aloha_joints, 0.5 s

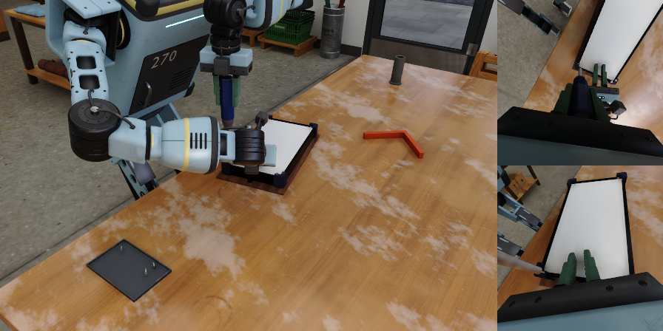R joints 96 39 -85 88 -56 69 -86, 461 -91 49, -39 67 -64, 86 50 0, 16. L joints 130 -8 -88 85 100 -91 25, 406 -131 218, 0 -1 -100, 92 38 0, 30. Torso joints 380. Base. Camera 1008 -854 645, -50 67 -55, 80 60 0
[2.261, -0.132, -1.537, 1.475, 1.751, -1.592, 0.435, 0.27, 1.672, 0.684, -1.484, 1.534, -0.982, 1.196, -1.497, 0.14, 0.380, 0.000, 0.000, 0.000]

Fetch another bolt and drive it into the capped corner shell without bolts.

[2.262, -0.133, -1.537, 1.475, 1.750, -1.593, 0.435, 0.00, 1.672, 0.684, -1.484, 1.534, -0.982, 1.197, -1.497, 0.14, 0.380, 0.000, 0.000, 0.000]
